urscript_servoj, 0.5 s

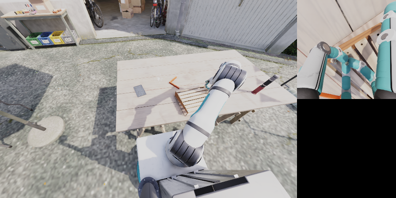R joints 49 56 63 0 61 -143, 517 -516 851, 0 0 -100, -8 100 0, 0, tips 0 -8 132, 100 -33 140, 5 7 132, -5 5 131, -98 -31 141. Torso joints 637. Base. Head -11 55. Camera 13 170 1573, 57 -11 -82, -18 -98 0
servoj([0.8466, 0.9857, 1.0941, 0.0027, 1.0569, -2.4980])
rq_move(255)
set_thumb([0.000, -0.008, 0.132])
set_index([0.100, -0.033, 0.140])
set_middle([0.005, 0.007, 0.132])
set_ring([-0.005, 0.005, 0.131])
set_little([-0.098, -0.031, 0.141])
set_torso([0.637])
set_base([0.000, 0.000, 0.0000])
set_head([-0.1851, 0.9540])

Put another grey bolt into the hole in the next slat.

servoj([0.8501, 0.9945, 1.1141, 0.0020, 1.0302, -2.5018])
set_thumb([0.000, -0.007, 0.131])
set_index([0.104, -0.034, 0.137])
set_middle([0.004, 0.005, 0.130])
set_ring([-0.004, 0.004, 0.130])
set_little([-0.097, -0.031, 0.141])
